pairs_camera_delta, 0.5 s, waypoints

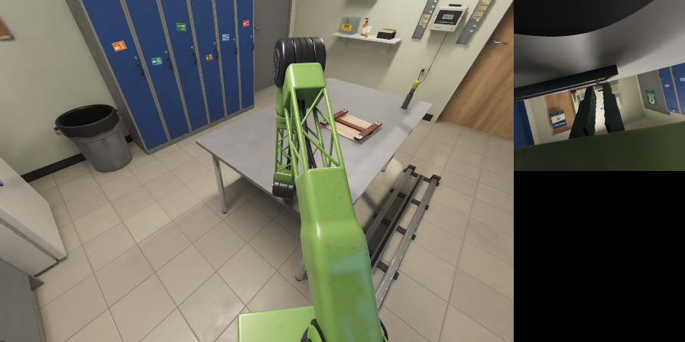R 206 19 1069, 37 -21 90, -91 -28 31, 14. Base. Head -5 42. Camera 748, 0 -74 -67

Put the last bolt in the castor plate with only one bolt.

position x=+3 y=+2 z=+4 rotation rx=+0.0 ry=-0.5 rz=-0.5 grip=-4 | base forward=+0 left=+0 turn_left=+0.0 | head pan=+0.1 tilt=+0.1
